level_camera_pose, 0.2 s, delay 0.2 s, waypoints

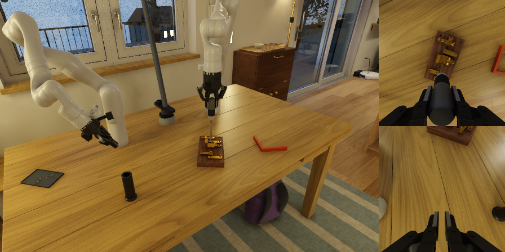R -346 538 857, 53 82 21, 37 0 -93, 10. L 87 415 972, -1 100 -2, 97 1 23, 31. Camera 687, -1 48 88, 100 3 0
R413634464553582521537500407010 L522604493499600498597501523031

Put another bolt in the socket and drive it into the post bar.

R391639453531595509528500404010 L522610493499600498598501522000
